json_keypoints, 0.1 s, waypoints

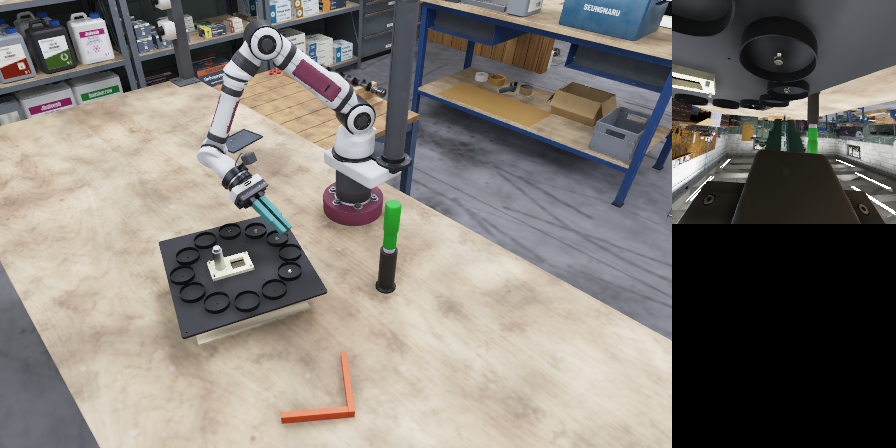R 302 82 136, -16 86 -48, -99 -17 3, 6. Camera 798 796 810, -54 -58 -61, -74 67 1
{"arm": {"points": [321.5, -21.0, 193.6, 315.4, 84.6, 135.6, 289.6, 80.3, 136.2]}}

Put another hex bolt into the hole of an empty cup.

{"arm": {"points": [333.6, -0.5, 171.2, 326.5, 108.1, 119.2, 303.1, 104.1, 119.5]}}
